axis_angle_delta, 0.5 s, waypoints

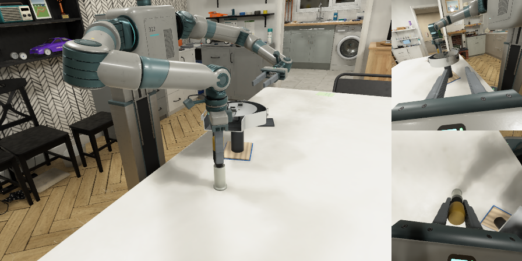R 549 -279 123, 0 0 -100, -61 79 0, 36. L 470 286 210, -18 -97 -16, -98 18 1, 50. Base. Camera 925 -927 563, -52 74 -42, 83 55 -8

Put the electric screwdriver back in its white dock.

right position: 0.0 0.0 -0.3; rotation: 0.26 -0.41 0.87 0.1; gripper: 2.6
left position: 0.0 0.1 0.1; rotation: -0.89 -0.35 0.28 0.1
base: 0.0 0.0 0.0
